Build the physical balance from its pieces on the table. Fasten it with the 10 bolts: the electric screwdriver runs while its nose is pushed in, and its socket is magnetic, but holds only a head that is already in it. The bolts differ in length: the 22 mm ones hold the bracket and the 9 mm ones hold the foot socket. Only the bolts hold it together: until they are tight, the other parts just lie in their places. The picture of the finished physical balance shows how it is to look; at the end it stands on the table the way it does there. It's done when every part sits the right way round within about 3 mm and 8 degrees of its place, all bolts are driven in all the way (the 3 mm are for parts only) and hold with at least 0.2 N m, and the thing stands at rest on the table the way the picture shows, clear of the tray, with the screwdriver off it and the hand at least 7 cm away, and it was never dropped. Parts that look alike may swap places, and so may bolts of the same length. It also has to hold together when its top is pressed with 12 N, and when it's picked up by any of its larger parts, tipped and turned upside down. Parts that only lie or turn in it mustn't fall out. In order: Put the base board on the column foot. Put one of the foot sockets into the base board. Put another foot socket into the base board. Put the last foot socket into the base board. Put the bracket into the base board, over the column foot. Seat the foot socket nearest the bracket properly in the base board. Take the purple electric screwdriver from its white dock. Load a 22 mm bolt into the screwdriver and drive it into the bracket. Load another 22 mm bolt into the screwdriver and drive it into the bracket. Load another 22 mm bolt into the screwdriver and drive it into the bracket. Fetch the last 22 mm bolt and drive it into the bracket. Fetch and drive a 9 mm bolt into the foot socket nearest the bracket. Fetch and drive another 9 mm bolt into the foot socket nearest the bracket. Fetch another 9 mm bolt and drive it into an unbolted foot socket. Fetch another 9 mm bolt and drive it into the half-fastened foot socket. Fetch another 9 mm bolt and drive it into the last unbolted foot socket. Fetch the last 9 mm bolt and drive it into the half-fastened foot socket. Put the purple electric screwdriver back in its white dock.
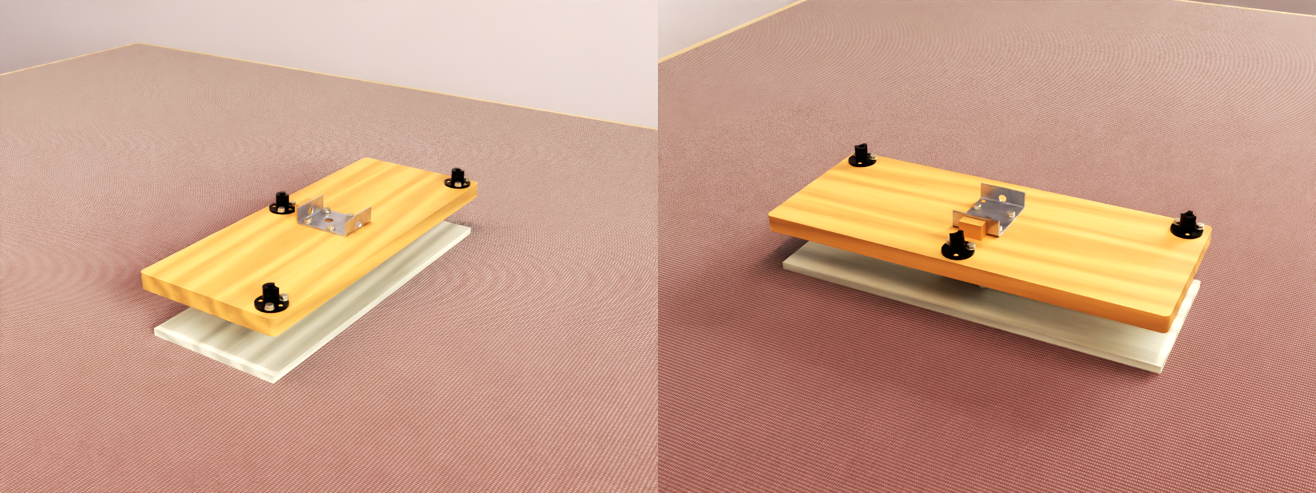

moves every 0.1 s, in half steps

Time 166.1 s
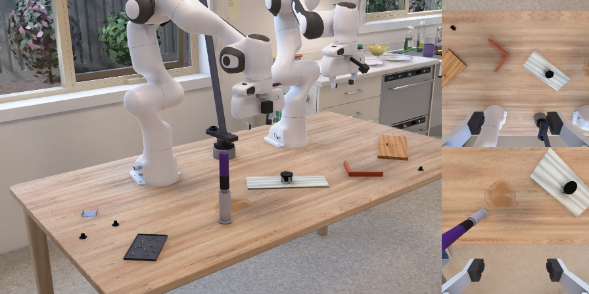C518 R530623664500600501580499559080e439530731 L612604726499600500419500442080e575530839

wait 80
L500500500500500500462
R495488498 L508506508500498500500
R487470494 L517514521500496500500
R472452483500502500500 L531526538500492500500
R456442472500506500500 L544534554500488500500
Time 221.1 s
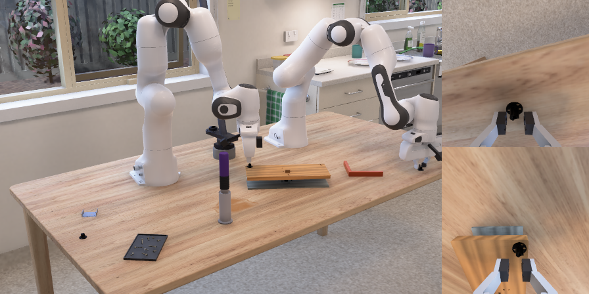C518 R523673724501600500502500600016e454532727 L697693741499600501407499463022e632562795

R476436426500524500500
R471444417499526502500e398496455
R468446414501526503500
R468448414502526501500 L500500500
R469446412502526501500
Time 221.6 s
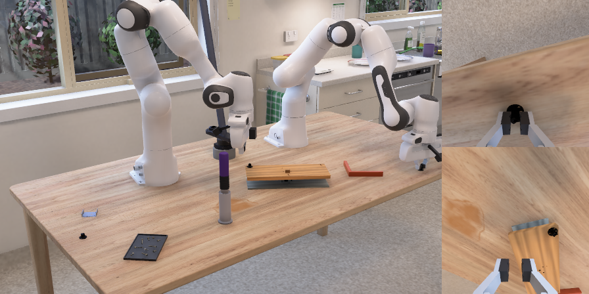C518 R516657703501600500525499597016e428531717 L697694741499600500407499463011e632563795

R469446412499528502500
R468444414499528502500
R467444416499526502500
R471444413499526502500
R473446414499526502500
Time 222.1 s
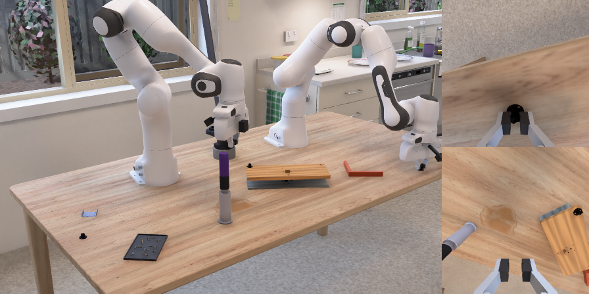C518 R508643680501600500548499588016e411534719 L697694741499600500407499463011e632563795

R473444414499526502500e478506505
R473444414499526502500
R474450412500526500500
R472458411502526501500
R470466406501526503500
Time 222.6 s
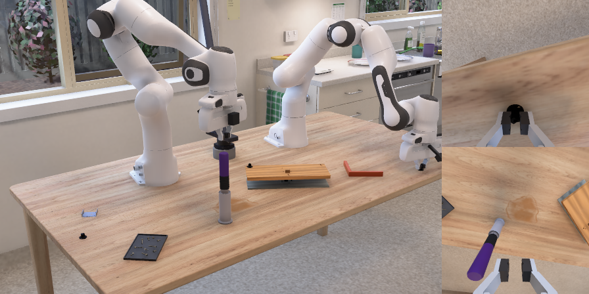C518 R500630657501600501567499574016e409535720 L697694741499600500407499463011e632563795

R470474406499526502500
R472482415497522501500
R475488432500518500500
R484492453500512500500e516498489
R491496470498508499500
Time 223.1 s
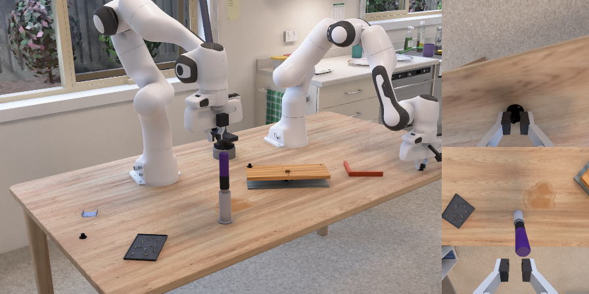C518 R493625637501600502580499561016e416533718 L697694741499600500407499463011e632563795

R498498486
hold
R500500500499500502500
hold
hold
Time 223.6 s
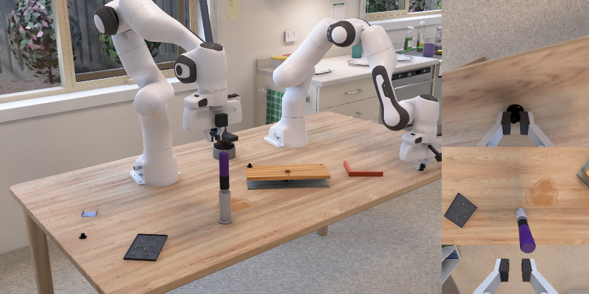C518 R493625636500600500581500559016e416533718 L697694741499600500407499463011e632563795

hold
R500490500
R498472499
R484456493500502500500
R460452487500506500500
R456462485500508500500
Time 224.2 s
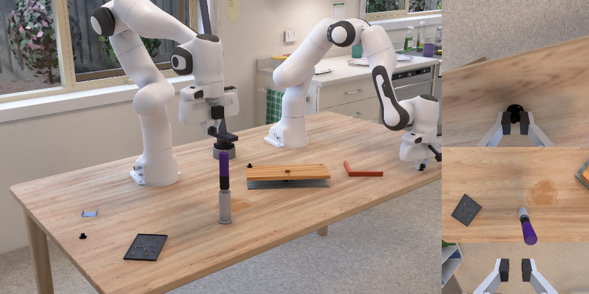C518 R489617634500600500582500558016e412534720 L697694741499600500407499463011e632563795

hold
R496498500
hold
hold
hold
R500498500
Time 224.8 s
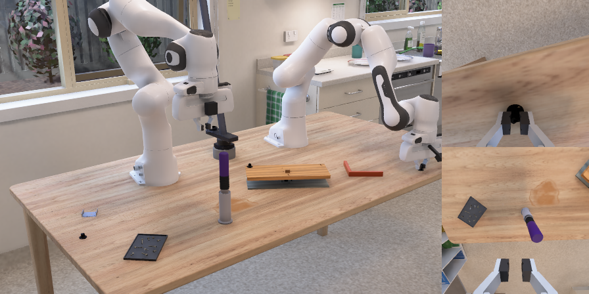C518 R486615633500600500583500556016e410534721 L697694741499600500407499463011e632563795

R500494500
R498490499498500499500e507496514
R498484499e517492525
R497482501496500498500e525490533
R497484501e530490535
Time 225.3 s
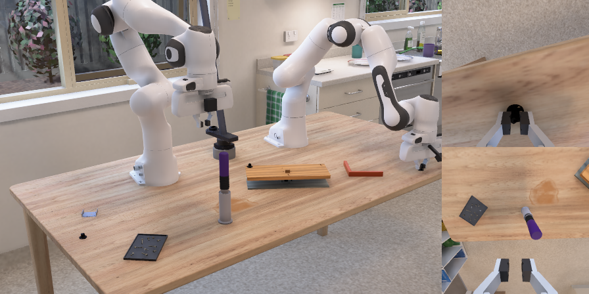C518 R486612633501600499583500556016e413533726 L697694741499600500407499463011e633563795

R499488502497500501500e537490536
R501492503e543490532
R502498501e545492531
R500506500e547492523
R503510499502500501500e545494518
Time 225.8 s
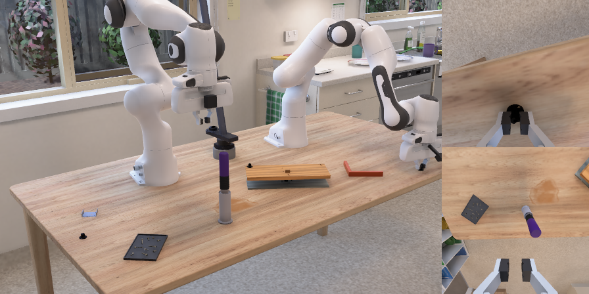C518 R486610634501600498583501556016e424531734 L697694741499600500407499463011e633563795

R503514499e543496512
R503516499502500501500e538496508
R500516500504500500500e531498505
R500514500
R501508498e513500501
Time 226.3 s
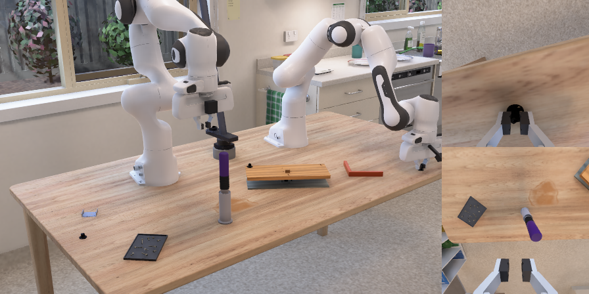C518 R486614634501600500583499556016e432530736 L697694741499600500407499463011e632563795

hold
hold
hold
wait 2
R484510497500504500500 L500496500
R451532487500510500500 L500486500
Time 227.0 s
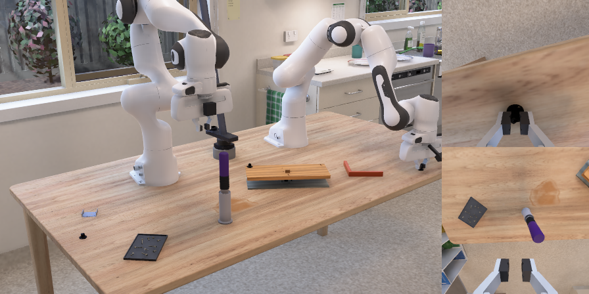C518 R484616633501600500584499555016e433530736 L697693741499600500407499463011e632562795

R422550479500516500529 L489472500500504500500
R411558474500518500500 L471460496500516500500
R409558473500518500500 L447456492500530500500
R410558471500518500500 L422464489500542500500
R412558472500518500500 L405474488502550501500
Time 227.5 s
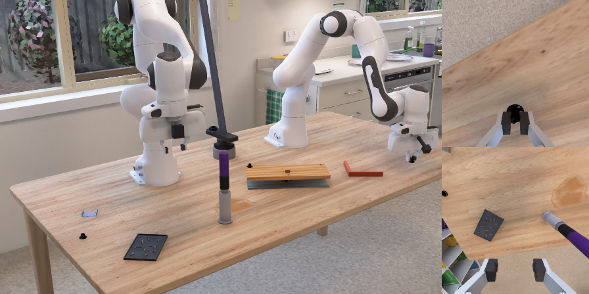C518 R461631626501600501591499541045e433530731 L684684739499600500401499487011e626554799

R412556472499518502500 L400478488502554501500
R412556472499518502500 L400476488502554501500
R412556472497518501500 L401478487499552502500
R414556473498518499500 L400480484499552502500
R414556473500518500500 L401484487502552501500
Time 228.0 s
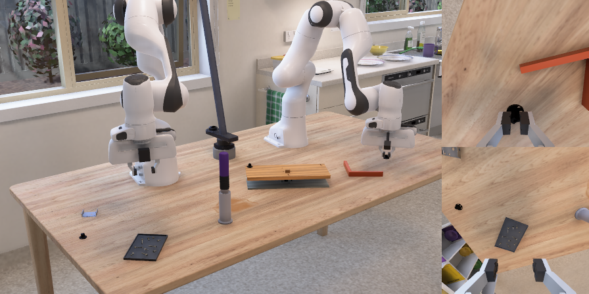C518 R438646618501600501597498525045e434530718 L657678736500600501407500536011e615544803

R412558472499518502500 L400484484502552501500
R412558472499518502500 L397484485501552503500
R411556474497518501500 L397482485499552502500
R413558474497518501500 L397480485499554502500
R412560472499520502500 L397480485502554501500
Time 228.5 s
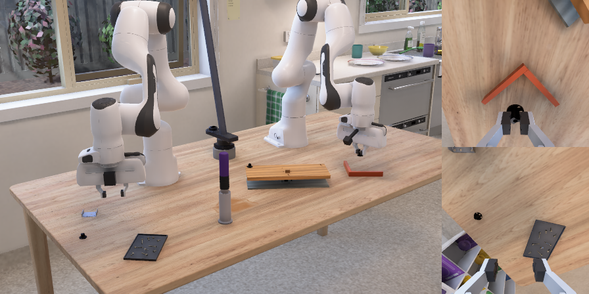C518 R414662611501600501600499509045e434535700 L630673732500600501435499576011e604539806

R411560469499518502500 L397482485502552501500
R409556468499518502500 L397484485501552503500
R410556471497518501500 L399486486501552503500
R418554472497518501500 L399490486499552502500
R432550476499516502500 L404496486500550500500
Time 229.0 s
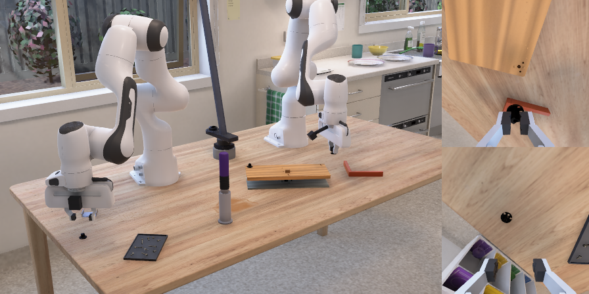C518 R391676604501600500600499492045e430546681 L603670728501600501479499598011e594535808

R453542482500510500500 L416504487500544500500
R475534491498506499500 L441516489501534503500
R491522496 L468524494501522503500
R498512499499500502500 L487528499
R498502499 L496522500
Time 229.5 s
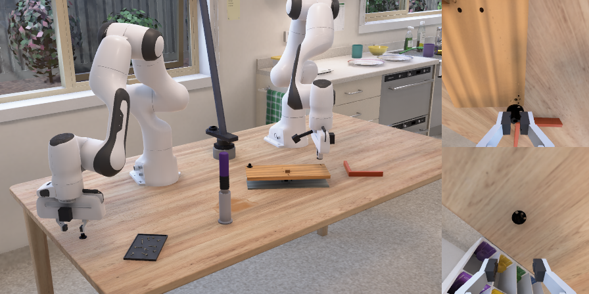C518 R386683602501600500599499488045e427552675 L592674727501600502501498600011e594537804

L499512502
L502504501
hold
hold
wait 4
L504506500
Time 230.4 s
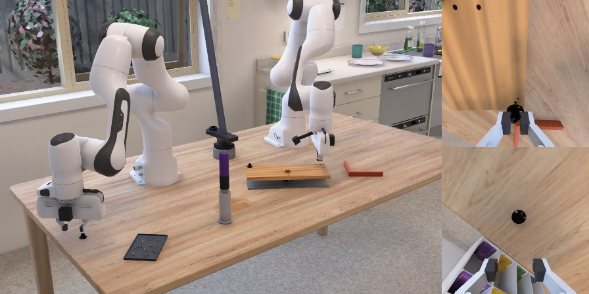C518 R386683602501600500599500488045e427552675 L592676727501600502501498600011e595538802

L509516500497498501500
L508520501
L504516502
L500508500
L500506500
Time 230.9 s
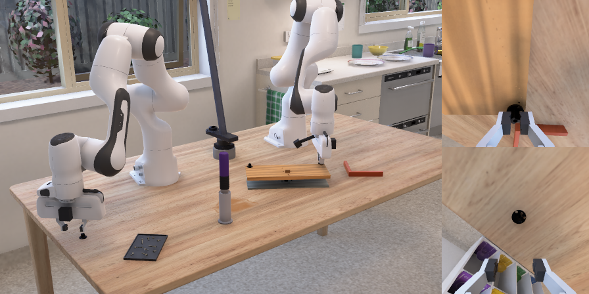C518 R386683602500600500599500488045e427552675 L594679727500600501500499600011e598540800

L499506502
L499506502
L500506500
hold
L501502498
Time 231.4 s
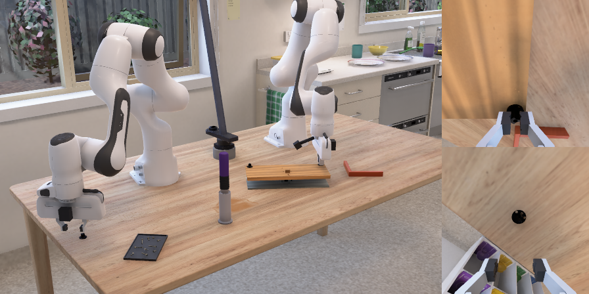C518 R386683602500600500599500488045e427552675 L594681727500600501500499600011e598541799

hold
L500502500
hold
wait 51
R500500500500500500477 L500500500500500500514
R501502503500492500500 L500500500500500500505
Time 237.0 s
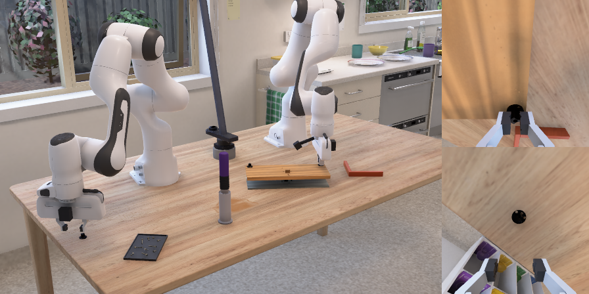C518 R386683602500600500599500489042e427552675 L594681727500600501500499600017e598541798

R501504507500482500500
R504506515500468500500
R505508522500454500500 L500498500
R508510526500446500500 L502486501500498500500
R508512527500442500500 L505470504500496500500
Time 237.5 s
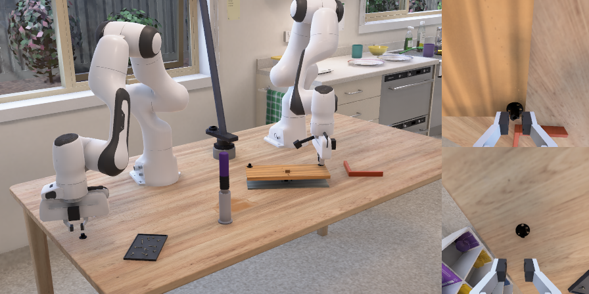C518 R388685607500600501596500527022e425550676 L594679727500600501499499600016e598540799

R510512526500440500500 L520460509500480500500
R508512527500440500500 L537462516500458500500
R505516522500446500500 L552468521500440500500
R502522516501452498500 L560474527502436501500
R502524510501468498500 L564478528502436501500
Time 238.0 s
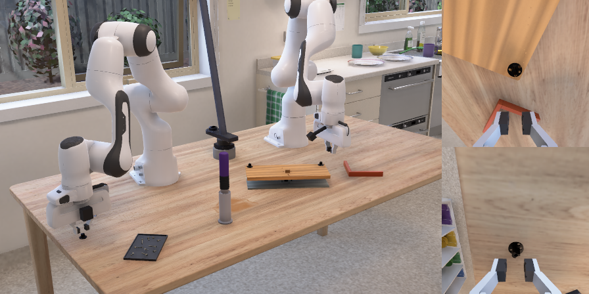C518 R389689613500600501571499570022e421550678 L606670732499600501455499589016e593535809

R498522504 L565480527501436498500
R500518500500498500500 L564484528501436498500
R499514502500500500478 L564486528500436500500
R500506500 L565488527500436500500
L563486526500436500500
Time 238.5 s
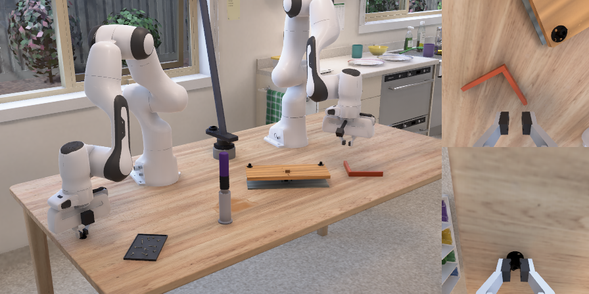C518 R389693614500600501569499572011e419552676 L623666739499600501412499548016e592533815

R500502500 L563484526500436500500
L567484527501436498500
L567486527503436499500
L562484528502436501500
L560484529500436500500
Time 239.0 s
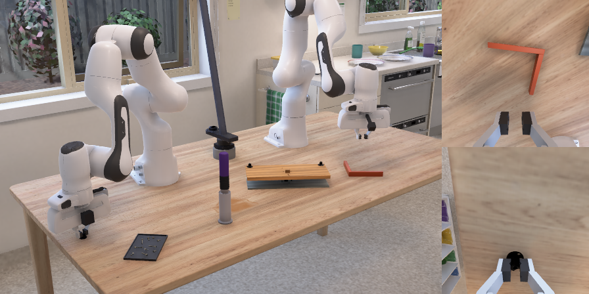C518 R389693613500600501569499572011e419552676 L640662746499600501401499489016e593532818

L561484529500436500500
L558486526500442500500
L552486521501450498500
L538490517501462498500
L526494511500474500500
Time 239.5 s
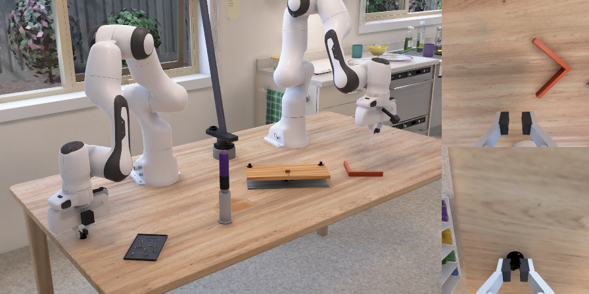C518 R389693613500600501569499572011e419552676 L653659753499600500416499445016e594532820

L514496504500486500500
hold
L502500501
L500500500500500500500
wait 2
L500500500
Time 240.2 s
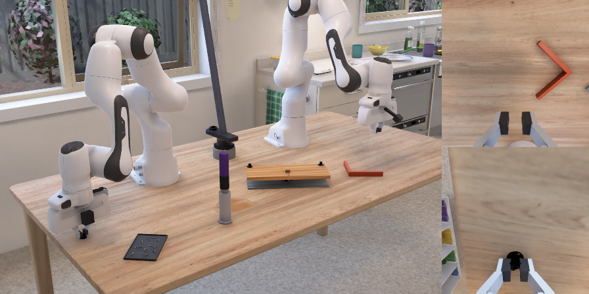C518 R389693613500600501569499572011e419552676 L654658753499600500419499442016e595532821

R504494502
R508482501
R517460501
R527442503500496500500
R542428508500494500500
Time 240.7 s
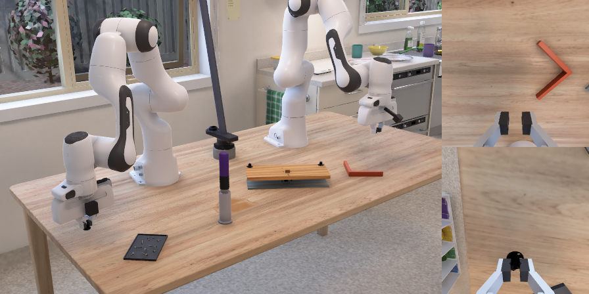C518 R394684614500600500568500573011e422547681 L654658753499600500419499442016e595532821

R556420512500492500500
R567420512500492500500
R574426511503492499500
R578430513503490499500
R577428514502490501500
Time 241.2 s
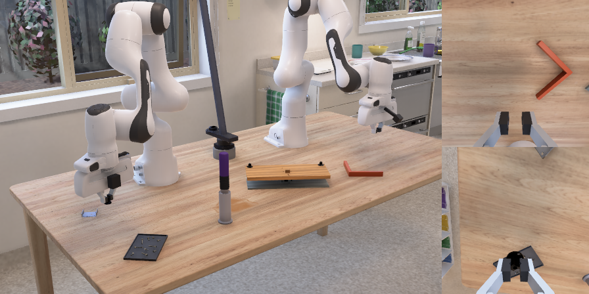C518 R412664618500600500562500578011e430536699 L654658753499600500419499442016e595532821

R577428514500492500500
R576428512501492498500
R578428513501490498500
R577428514503490499500
R576426516503492499500
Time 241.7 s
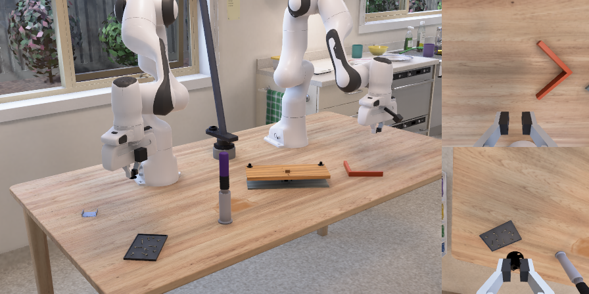C518 R432645622500600500556500583011e435530719 L654658753499600500419499442016e595532821

R572424515500492500500
R575424514500490500500
R575428514503490499500
R575430514503492499500
R575430514501492498500
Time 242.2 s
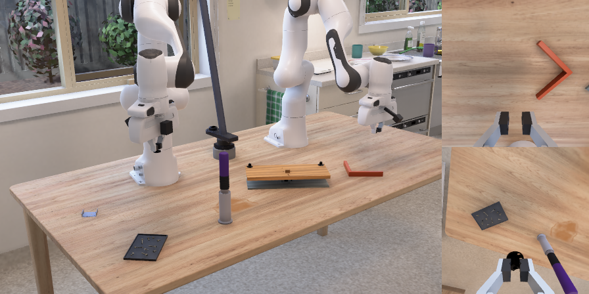C518 R451626626500600501549499587011e437530734 L654658753499600500419499442016e595532821

R577430514500492500500
R579430513500492500500
R583432515500490500500e509502519
R585436516501490498500
R589442517501492498500
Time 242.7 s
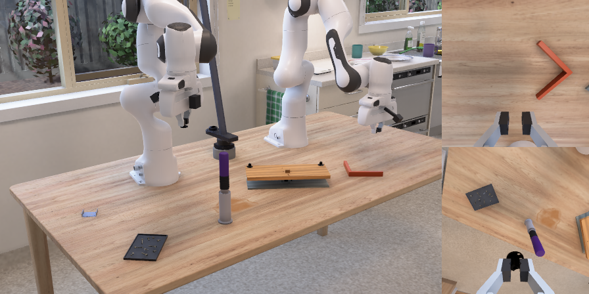C518 R473608630500600500542500591011e438530741 L654658753499600500419499442016e595532821

R590456520503492499500
R574504515502490501500
R553552508500490500500
R538542513501492498500
R538492523499492497500
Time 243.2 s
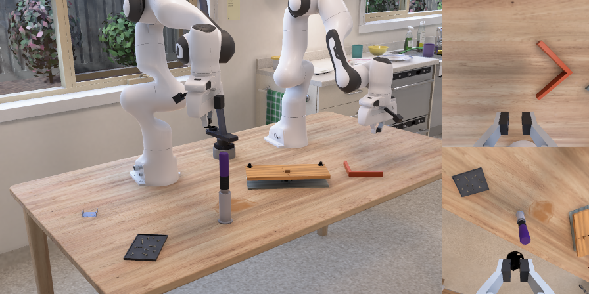C518 R489610634500600501535499594011e439530738 L654658753499600500419499442016e595532821

R543452537498492499500
R552448550500492500500
R565472560502490501500
R571504567502490501500
R574530570502492501500e506504516
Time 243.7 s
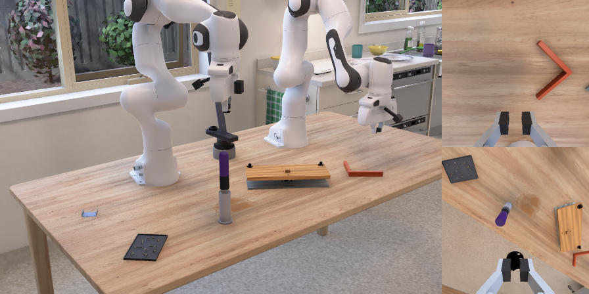C518 R505604649500600501527499596011e438531745 L654658753499600500419499442016e595532821

R570540568500492500500
R565550562501492498500
R557556558501490498500
R556564556501490498500
R557568554501492498500
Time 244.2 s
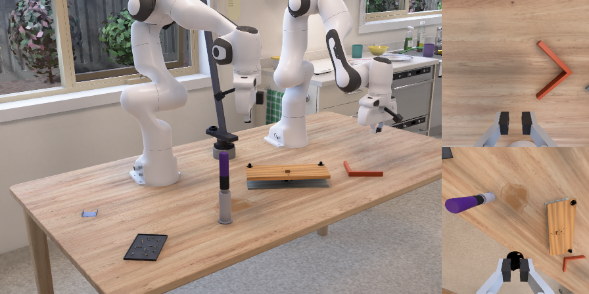C518 R522618665500600501520499598011e440531745 L654658753499600500419499442016e595532821

R556570551501492498500
R556570551499490497500
R553572552498490499500
R553574554500492500500
R553572552501492498500
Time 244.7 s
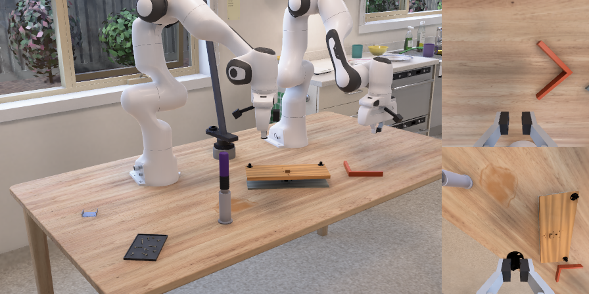C518 R536637679499600501512500599011e446530736 L654658753499600500419499442016e595532821

R553572552501492498500
R555574553501490498500
R557574554501490498500
R556574556501492498500
R556574556501492498500
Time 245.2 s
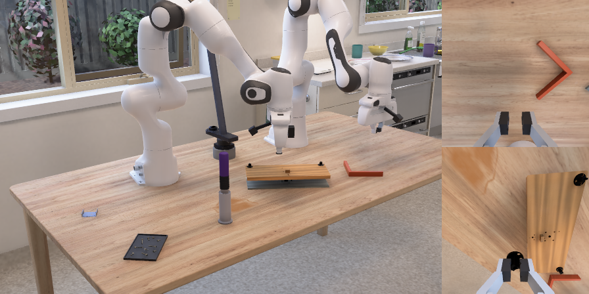C518 R551656693499600500505500600011e458534718 L654658753499600500419499442016e595532821

R555574553501490498500
R551572547501490498500
R539564535
R525552522499496497500
R511540509
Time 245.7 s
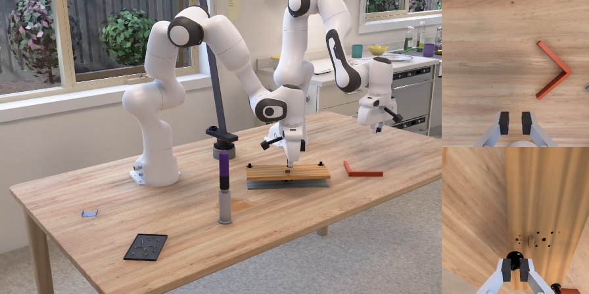C518 R561672703499600500498500600011e473543704 L654658753499600500419499442016e595532821

R504530502501498498500
R501516498
hold
hold
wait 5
R498502499
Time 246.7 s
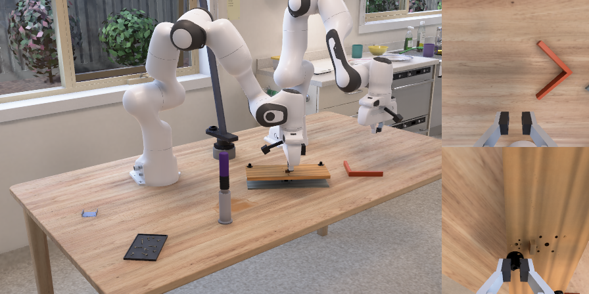C518 R561675703500600501498499600011e476546702 L654658753499600500419499442016e595532821

R493510501
R488518503
R490516502
R497510501
R500506500
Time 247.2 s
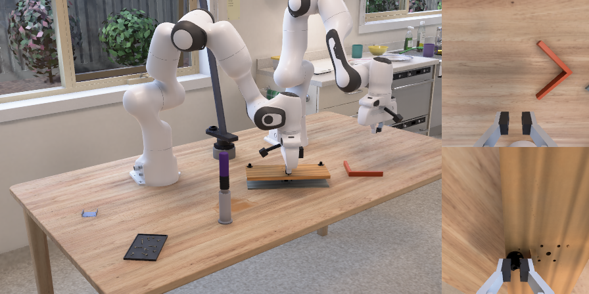C518 R559678703500600501498499600011e477546701 L654658753499600500419499442016e595532821

R500506500
R500506500
R500506500
R500504500
R500504500
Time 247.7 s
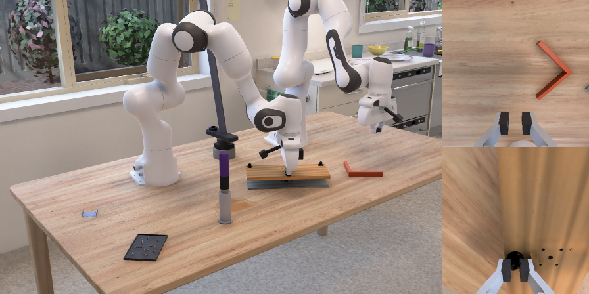C518 R559680703500600501498499600011e478547701 L654658753499600500419499442016e595532821

hold
hold
hold
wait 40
R500502500500500500514
R500502500500500500504
